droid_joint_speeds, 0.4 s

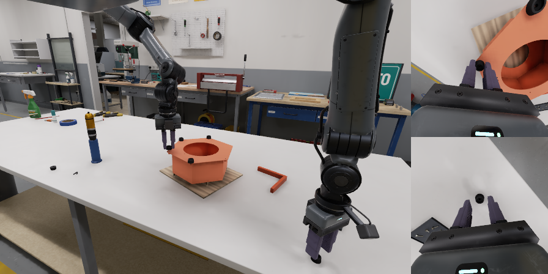R joints 38 63 -116 66 -14 3 39, 216 -566 798, 0 0 -100, -89 47 1, 38. L joints 66 3 -127 93 -53 -25 52, 265 9 907, 0 0 -100, 79 -61 0, 21. Torso joints 664. Base. Camera -272 -577 1221, 75 57 -33, 61 -80 2

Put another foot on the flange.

[-0.11, -0.15, 0.02, -0.23, 0.06, 0.08, 0.03, 0.60, -0.07, 0.02, 0.01, -0.08, 0.03, -0.02, -0.09, 0.87, 0.001, 0.000, 0.000, 0.000]
